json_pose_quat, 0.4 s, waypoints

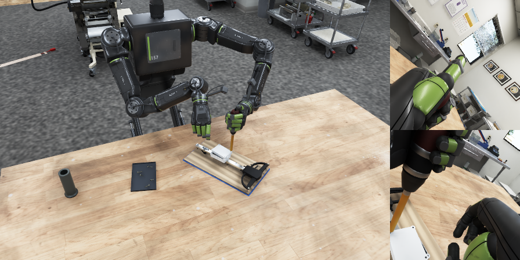R 550 31 117, 31 2 -95, 88 -39 28, 1, tips 18 35 107, 19 59 108, 6 43 74, -10 40 66, -21 39 59. L 594 56 249, -1 -99 12, -100 0 -10, 0, tips 68 -94 80, 21 -41 79, 5 -34 70, -11 -32 68, -29 -44 76. Base. Camera 1403 -379 907, -73 30 -62, 38 93 1
{"right": {"position": [0.550, 0.031, 0.117], "rotation": [0.078, 0.823, 0.545, 0.140], "gripper": 0.001, "thumb": [0.018, 0.035, 0.107], "index": [0.019, 0.059, 0.108], "middle": [0.006, 0.043, 0.074], "ring": [-0.010, 0.040, 0.066], "little": [-0.021, 0.039, 0.059]}, "left": {"position": [0.594, 0.056, 0.249], "rotation": [0.504, 0.444, -0.493, 0.552], "gripper": 0.000, "thumb": [0.068, -0.094, 0.080], "index": [0.021, -0.041, 0.079], "middle": [0.005, -0.034, 0.070], "ring": [-0.011, -0.032, 0.068], "little": [-0.029, -0.044, 0.076]}, "base": [0.000, 0.000, 0.000]}

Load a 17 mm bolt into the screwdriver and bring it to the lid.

{"right": {"index": [0.019, 0.058, 0.107], "ring": [-0.010, 0.041, 0.065]}, "left": {"position": [0.594, 0.055, 0.244], "rotation": [0.509, 0.444, -0.488, 0.553], "thumb": [0.065, -0.095, 0.080], "index": [0.021, -0.041, 0.076], "middle": [0.005, -0.035, 0.066], "ring": [-0.012, -0.033, 0.064], "little": [-0.029, -0.043, 0.074]}}
